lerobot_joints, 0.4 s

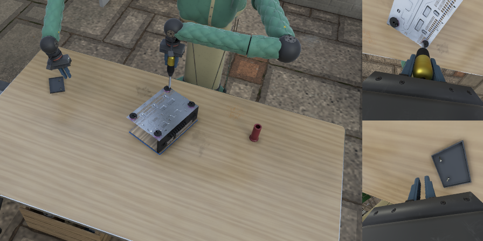R joints 73 75 -92 93 -78 69 -8, 695 -585 72, -5 29 -95, 34 -89 -29, 12. L joints 92 29 -90 117 -88 90 -92, 626 -30 295, 0 0 -100, 0 -100 0, 37. Torso joints 700. Base. Camera 1972 364 1554, -62 -15 -77, -31 95 7
{"right_j1.pos": 73.0, "right_j2.pos": 75.4, "right_j3.pos": -91.9, "right_j4.pos": 93.0, "right_j5.pos": -77.8, "right_j6.pos": 69.4, "right_j7.pos": -7.7, "right_grip.pos": 11, "left_j1.pos": 92.4, "left_j2.pos": 29.0, "left_j3.pos": -90.3, "left_j4.pos": 117.0, "left_j5.pos": -88.2, "left_j6.pos": 89.7, "left_j7.pos": -92.1, "left_grip.pos": 33, "t1.pos": 700.2, "forward.pos": 0.0, "left.pos": 0.0, "turn_left.pos": 0.0}

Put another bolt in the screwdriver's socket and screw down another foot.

{"right_j1.pos": 77.0, "right_j2.pos": 76.1, "right_j3.pos": -97.8, "right_j4.pos": 93.8, "right_j5.pos": -94.0, "right_j6.pos": 69.1, "right_j7.pos": 17.0, "right_grip.pos": 11, "left_j1.pos": 92.7, "left_j2.pos": 29.0, "left_j3.pos": -90.3, "left_j4.pos": 116.9, "left_j5.pos": -87.8, "left_j6.pos": 89.7, "left_j7.pos": -92.1, "left_grip.pos": 1, "t1.pos": 697.6, "forward.pos": 0.0, "left.pos": 0.0, "turn_left.pos": 0.0}
